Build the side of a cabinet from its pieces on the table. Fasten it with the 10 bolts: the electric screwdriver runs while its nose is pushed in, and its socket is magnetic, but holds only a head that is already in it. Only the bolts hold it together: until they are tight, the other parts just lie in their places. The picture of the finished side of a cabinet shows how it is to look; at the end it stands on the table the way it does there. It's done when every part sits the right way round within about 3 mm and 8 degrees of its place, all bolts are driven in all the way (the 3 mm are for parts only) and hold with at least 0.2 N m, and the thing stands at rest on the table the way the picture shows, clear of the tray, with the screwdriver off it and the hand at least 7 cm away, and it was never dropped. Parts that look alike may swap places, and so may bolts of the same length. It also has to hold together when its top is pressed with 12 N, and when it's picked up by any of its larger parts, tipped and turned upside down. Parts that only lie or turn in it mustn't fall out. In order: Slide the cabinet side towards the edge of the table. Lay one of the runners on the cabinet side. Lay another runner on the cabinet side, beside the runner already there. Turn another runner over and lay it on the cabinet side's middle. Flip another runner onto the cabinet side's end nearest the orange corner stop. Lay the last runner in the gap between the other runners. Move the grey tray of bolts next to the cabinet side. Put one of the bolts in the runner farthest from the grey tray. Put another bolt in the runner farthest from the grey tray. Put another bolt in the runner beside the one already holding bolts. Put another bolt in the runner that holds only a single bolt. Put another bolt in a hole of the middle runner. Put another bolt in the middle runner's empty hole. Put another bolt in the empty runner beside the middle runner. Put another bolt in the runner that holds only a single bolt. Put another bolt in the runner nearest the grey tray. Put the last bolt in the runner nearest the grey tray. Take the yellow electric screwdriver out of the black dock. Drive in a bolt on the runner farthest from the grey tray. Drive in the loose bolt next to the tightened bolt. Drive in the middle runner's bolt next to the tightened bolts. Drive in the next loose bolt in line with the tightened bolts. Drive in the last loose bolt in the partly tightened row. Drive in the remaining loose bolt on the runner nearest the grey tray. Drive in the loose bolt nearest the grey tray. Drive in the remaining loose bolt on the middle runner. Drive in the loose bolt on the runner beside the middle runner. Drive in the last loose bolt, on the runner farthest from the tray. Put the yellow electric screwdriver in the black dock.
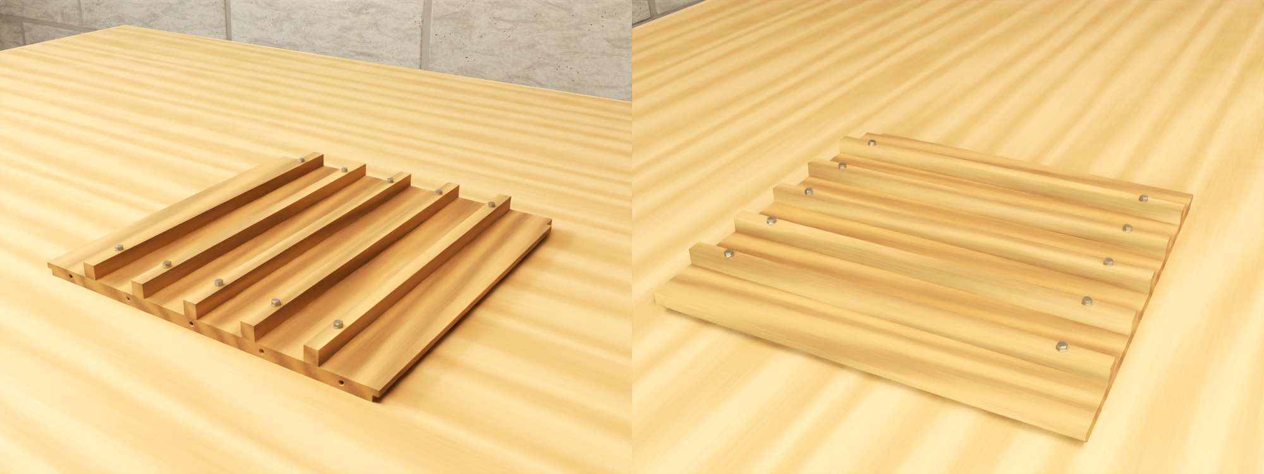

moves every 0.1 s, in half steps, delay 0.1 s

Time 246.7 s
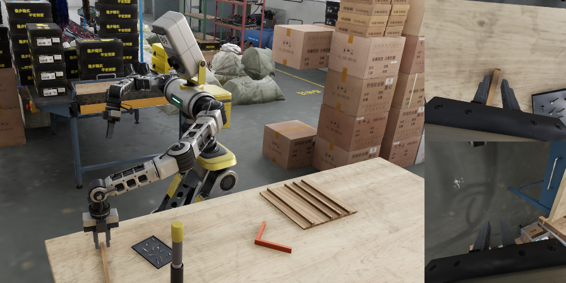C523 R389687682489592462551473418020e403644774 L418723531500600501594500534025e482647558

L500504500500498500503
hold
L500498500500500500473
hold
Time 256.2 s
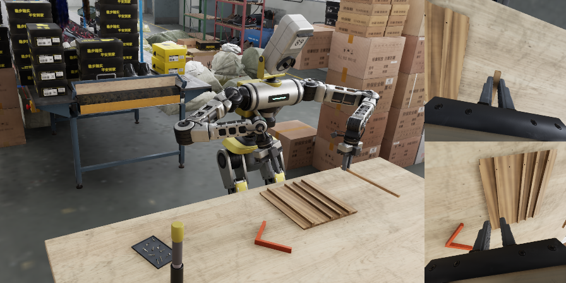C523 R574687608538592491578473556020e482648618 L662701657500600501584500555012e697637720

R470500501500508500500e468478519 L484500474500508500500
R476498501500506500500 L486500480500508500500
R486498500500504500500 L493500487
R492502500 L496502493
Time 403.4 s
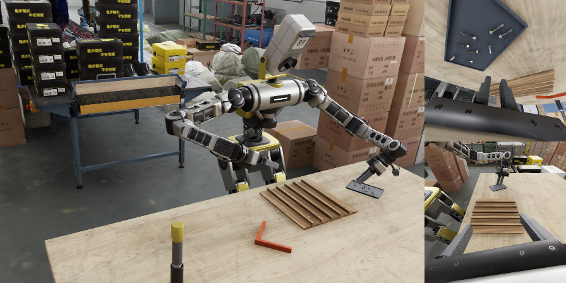C523 R562665591577546544557480420100e473641622 L679712648435576502485489402020e686670713

L542528507523478506500
L524528502511486503500
L511522500
L503512497501500499500
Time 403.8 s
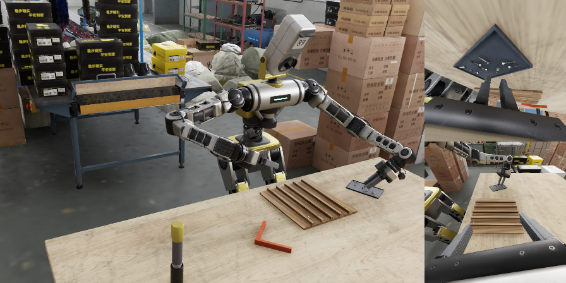C523 R562666591577546544557480420100e473641622 L686717649432574502497500400020e685669709

L500506497
hold
hold
hold
hold
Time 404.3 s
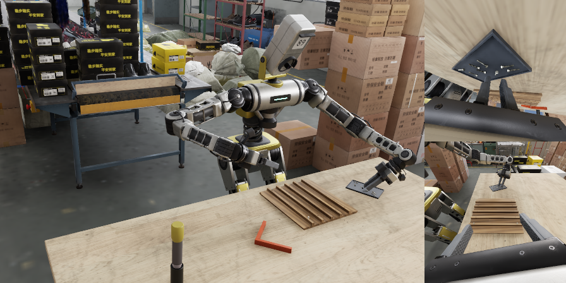C523 R562665591577546544557480420100e473641622 L686718649433574502497500400020e685669708

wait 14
L500500500500500500497
L500504500500498500500
L500508500500496500500
L501512501
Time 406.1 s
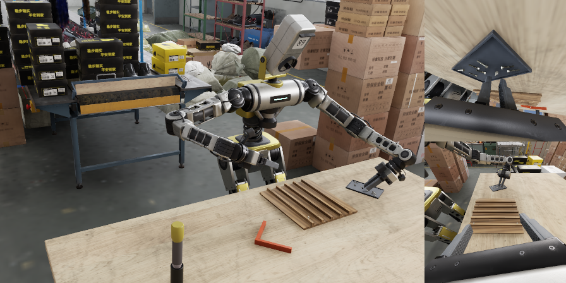C523 R562665591577546544557480420100e473641622 L686719649433574502497500400017e685669708

L501516501
L500514500
L500508500500500500503
hold
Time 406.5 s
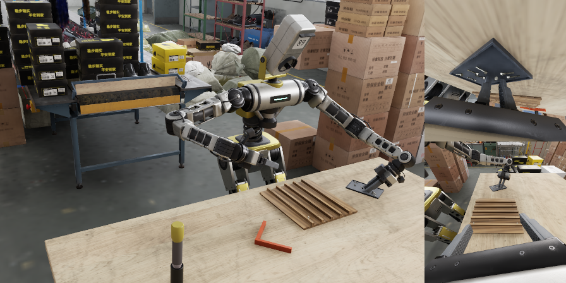C523 R562665591577546544557480420100e473641622 L686722649433574501498500400017e684670708

L500500500500500500495
L500500500500500500480
hold
hold
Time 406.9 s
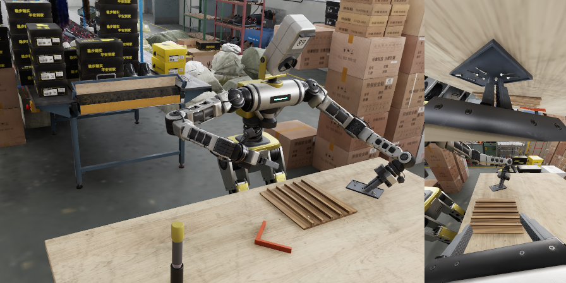C523 R562665591577546544557480420100e473641622 L686722649433574501498500400006e684670708

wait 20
L500496500
L500488500
L496478498497502500500
L489466491492508497500
L475462480483518494500
